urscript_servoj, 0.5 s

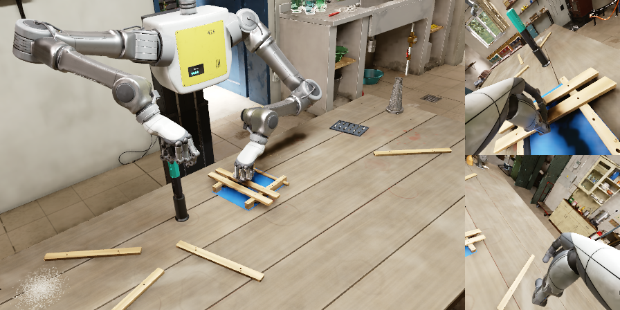R joints 98 98 -111 124 80 -32 27, 577 -402 304, 0 0 -100, 91 42 0, 22, tips 15 24 122, 17 78 123, 7 47 81, -11 43 71. L joints 39 25 -69 115 39 -62 9, 451 -87 41, 0 0 -100, -21 98 0, 0, tips 19 -45 121, 24 -55 123, 7 -48 68, -11 -46 61. Torso joints 753. Base. Camera 1450 -844 876, -71 50 -50, 61 79 -7
servoj([1.7068, 1.7168, -1.9296, 2.1716, 1.3925, -0.5590, 0.4667]) # right
rq_move(200) # right
set_thumb([0.015, 0.024, 0.122]) # right
set_index([0.017, 0.078, 0.123]) # right
set_middle([0.007, 0.047, 0.081]) # right
set_ring([-0.011, 0.043, 0.071]) # right
servoj([0.6754, 0.4372, -1.2076, 2.0003, 0.6859, -1.0770, 0.1640]) # left
rq_move(255) # left
set_thumb([0.019, -0.045, 0.121]) # left
set_index([0.024, -0.055, 0.123]) # left
set_middle([0.007, -0.048, 0.068]) # left
set_ring([-0.011, -0.046, 0.061]) # left
set_torso([0.753])
set_base([0.000, 0.000, 0.0000])

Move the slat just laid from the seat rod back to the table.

servoj([1.7067, 1.7174, -1.9297, 2.1722, 1.3916, -0.5587, 0.4672]) # right
rq_move(201) # right
set_thumb([0.016, 0.024, 0.122]) # right
set_index([0.017, 0.078, 0.124]) # right
set_ring([-0.011, 0.043, 0.072]) # right
servoj([0.6828, 0.4389, -1.2025, 2.0126, 0.6916, -1.0885, 0.1714]) # left
set_thumb([0.020, -0.057, 0.116]) # left
set_index([0.022, -0.044, 0.116]) # left
set_ring([-0.011, -0.046, 0.060]) # left
